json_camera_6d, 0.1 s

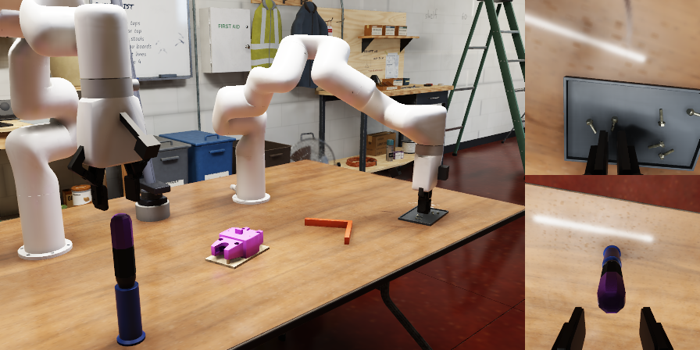R -233 26 788, 1 97 24, -66 19 -73, 50. L 466 84 1420, 0 97 25, 54 -21 82, 8. Camera 472, -2 -97 -24
{"right": {"position": [-0.233, 0.026, 0.788], "rotation": [0.752, 0.147, -0.643, -0.660, 0.189, -0.727], "gripper": 0.050}, "left": {"position": [0.466, 0.084, 1.420], "rotation": [-0.841, -0.135, 0.524, 0.541, -0.207, 0.815], "gripper": 0.008}}

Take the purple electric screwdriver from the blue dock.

{"right": {"position": [-0.233, 0.026, 0.788], "rotation": [0.751, 0.147, -0.643, -0.660, 0.190, -0.727], "gripper": 0.051}, "left": {"position": [0.466, 0.086, 1.420], "rotation": [-0.841, -0.122, 0.527, 0.541, -0.214, 0.814], "gripper": 0.009}}
